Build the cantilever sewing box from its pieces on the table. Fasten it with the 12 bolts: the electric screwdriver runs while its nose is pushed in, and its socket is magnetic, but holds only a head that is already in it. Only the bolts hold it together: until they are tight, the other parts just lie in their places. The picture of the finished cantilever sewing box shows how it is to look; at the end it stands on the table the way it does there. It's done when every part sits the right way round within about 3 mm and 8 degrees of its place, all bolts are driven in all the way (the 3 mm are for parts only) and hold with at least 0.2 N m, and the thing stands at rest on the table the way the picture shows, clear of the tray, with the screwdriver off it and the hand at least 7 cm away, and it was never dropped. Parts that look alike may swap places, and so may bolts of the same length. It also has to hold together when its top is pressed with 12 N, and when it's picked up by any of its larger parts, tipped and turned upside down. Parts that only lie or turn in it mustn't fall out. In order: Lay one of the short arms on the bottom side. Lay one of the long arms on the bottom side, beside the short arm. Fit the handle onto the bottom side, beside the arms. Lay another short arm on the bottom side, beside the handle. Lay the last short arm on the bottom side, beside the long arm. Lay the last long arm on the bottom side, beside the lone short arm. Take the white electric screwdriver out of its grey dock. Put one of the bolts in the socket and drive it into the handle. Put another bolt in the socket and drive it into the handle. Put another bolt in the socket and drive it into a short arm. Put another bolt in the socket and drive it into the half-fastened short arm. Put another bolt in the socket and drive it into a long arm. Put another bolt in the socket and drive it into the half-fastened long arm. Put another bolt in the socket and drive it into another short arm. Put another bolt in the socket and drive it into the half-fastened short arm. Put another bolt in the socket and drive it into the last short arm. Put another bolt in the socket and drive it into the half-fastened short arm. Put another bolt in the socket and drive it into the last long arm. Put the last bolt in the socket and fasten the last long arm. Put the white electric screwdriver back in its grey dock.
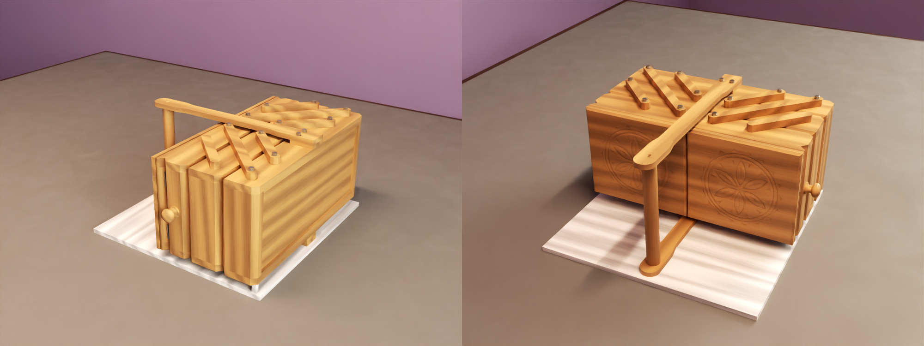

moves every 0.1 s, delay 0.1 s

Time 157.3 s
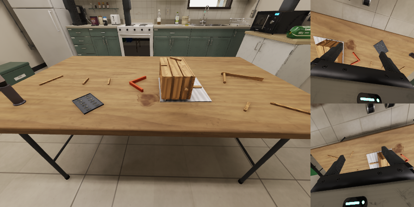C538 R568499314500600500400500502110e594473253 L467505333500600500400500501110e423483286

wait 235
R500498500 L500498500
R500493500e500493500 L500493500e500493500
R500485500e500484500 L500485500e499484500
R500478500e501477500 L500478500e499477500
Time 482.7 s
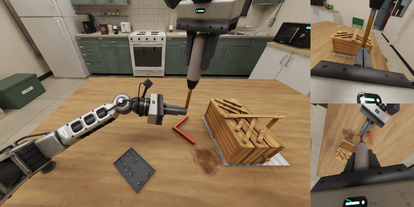C538 R526527326509599509430500572035e582489285 L525567325599513499499500400001e412575286

L500498500
L500500500
L500501500
L500501500
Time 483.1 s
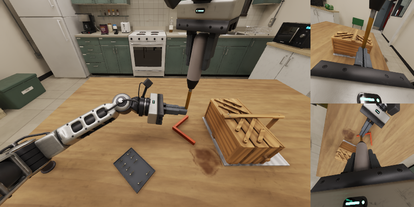C538 R526527326509599509430500572035e582489285 L525567325599512499499500400001e412576286

hold
hold
hold
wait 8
L500499500500500499515
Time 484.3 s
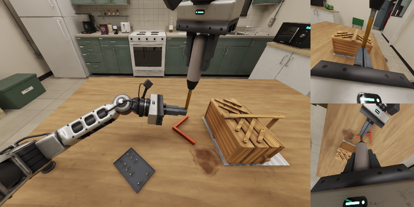C538 R526528326509599509430500572035e582489285 L525567325599512499499500400001e412576286

L500499500500500499507
hold
hold
R500499499
hold
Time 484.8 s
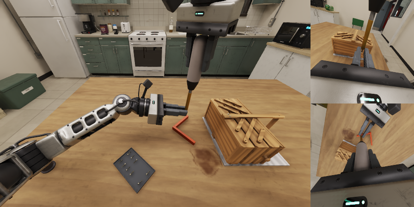C538 R526528326509599509431500572035e582489285 L525567325599511499499500400010e413576286

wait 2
L500501500
L498502500
L496503500
R502498500 L492504500501500501500
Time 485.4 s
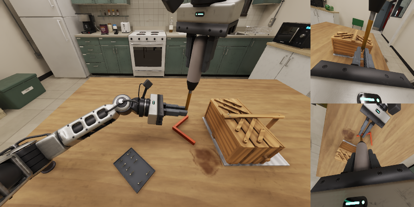C538 R526529326509599509430499572035e582489285 L525567325599511499499500400010e412576285

R505498500 L487505499502500502500
R513499501 L482507497507501504500
R520499502 L480509494512503507500
R532500503 L481513492518505512500
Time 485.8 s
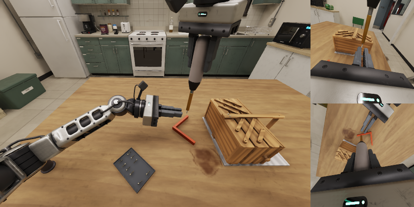C538 R529529326509599509430500572035e586490284 L519570324599515499497507400007e407575283

R542502503 L481517490524507515500
R548503504e531510484 L482520487528509517500
R550502505 L482521486529511519500
R550502504 L482522485528514520500
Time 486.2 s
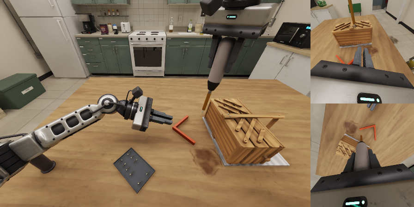C538 R547530328509599509430500572035e598495278 L511577319592538498482539410007e400569282

R551503504 L481522486528516520500
R551503504 L480522486527519519500
R550502504e520511483 L479522486525520520500e494483505
R546503504 L479522486524522520500
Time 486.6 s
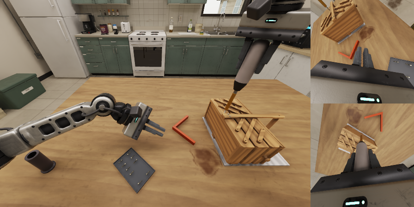C538 R569531330509599509430500572035e609501272 L503587313577564498448560440007e396562284

R542504503 L479522486522524520500
R532509502 L480522486520526520500
R522511502 L480521486518527520500
R512511502 L479520485516528520500
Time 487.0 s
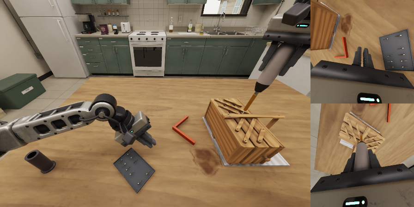C538 R585535331509599509431500572035e614506267 L494596307553585498416552484007e397557286

R505510501 L478519486514529520500
R501507500 L479519486511530520500
R500503499 L479519486509530520500
L480519487507528518500
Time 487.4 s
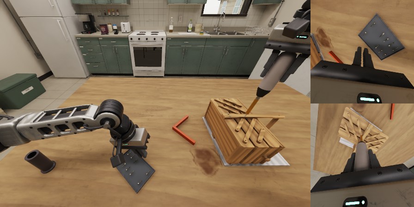C538 R587539332509599509431500572035e615507267 L485604301526597498408525531007e401555291

L482519489505526517500
L486519491503520513500
L490517494501514509500
L494515496500508505500
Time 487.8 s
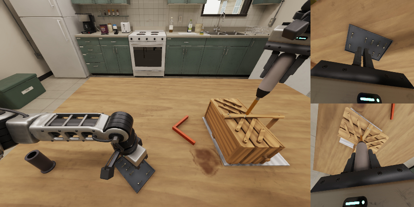C538 R587539332509599509431500572035e615507266 L478613297502600500423502563007e404555293

L498512499500503503500
L500508499
L500504500
hold
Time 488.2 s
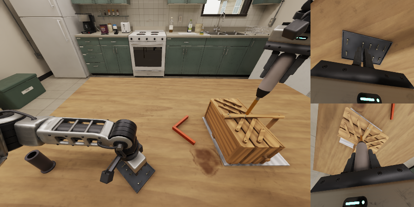C538 R587539332509599509431500572035e615507266 L477617296499600500424500565007e406556293

hold
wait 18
R499499500 L500501499
R499501500 L499501499
R499503500 L499502498
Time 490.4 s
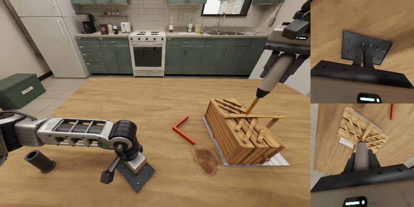C538 R587539332509599509431500572035e615508267 L477617296500600500424500565007e405556293

R500504499 L498503498
R500504499 L498504497
R500503500 L498504498
R500502500 L499504499
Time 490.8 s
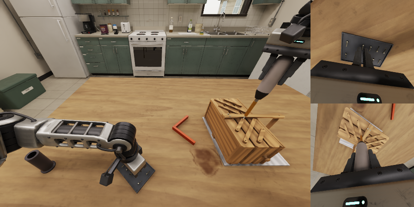C538 R587541332509599509430500572035e616508266 L476619295500600500424500565007e405557293

R500501500 L500504500
R500501500 L500503500
L500503500
R500501499
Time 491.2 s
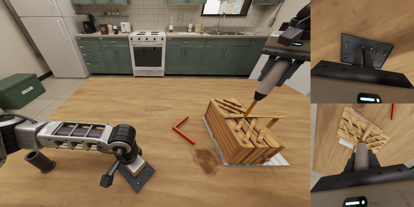C538 R587542332509599509430500572035e616509266 L476620295500600500424500565007e405558292

R500501499 L500501500500500500493
R500501500
R499501500
hold
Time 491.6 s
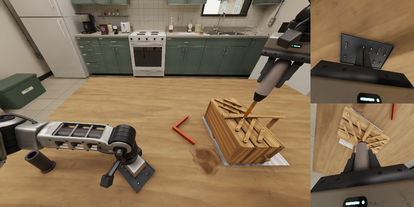C538 R587543332509599509431500572035e616509266 L476620295500600500424500565001e405558292

hold
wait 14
R500499500
R500500500 L500500499
R500502500 L500498499
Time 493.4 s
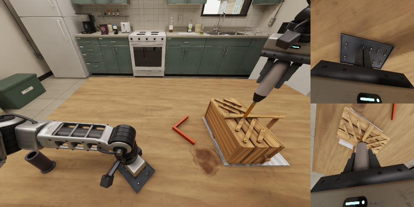C538 R587544332509599509430500572035e616509266 L476620295500600500424500565001e405558292

R500503500 L500495500500500499500
R500503499 L502491502500498498500
R500504499 L505487503500494496500
R500505500 L509483504499489493500
